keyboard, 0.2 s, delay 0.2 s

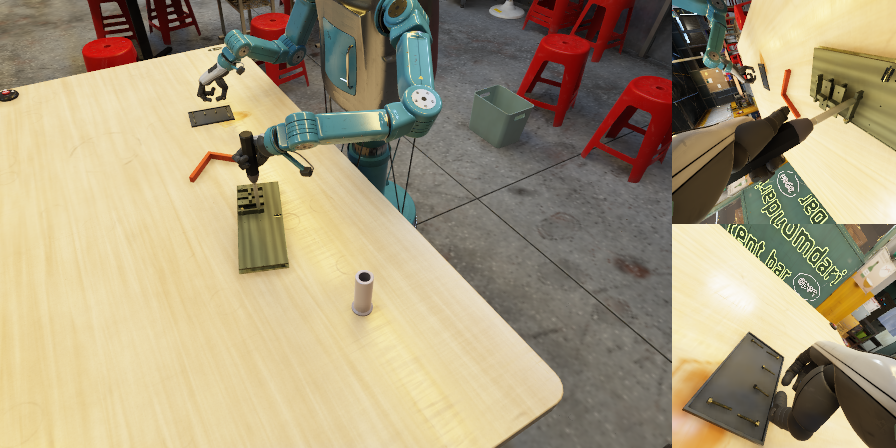R -425 800 1407, -4 100 -1, -98 -4 -18, 3, tips 17 33 107, 18 60 108, 6 44 74. L -247 658 832, -77 51 -37, 33 -17 -93, 0, tips 66 -96 78, 22 -34 76, 5 -31 67. Base. Camera 833, 0 71 71, 100 -1 0

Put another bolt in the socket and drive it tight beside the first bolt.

-
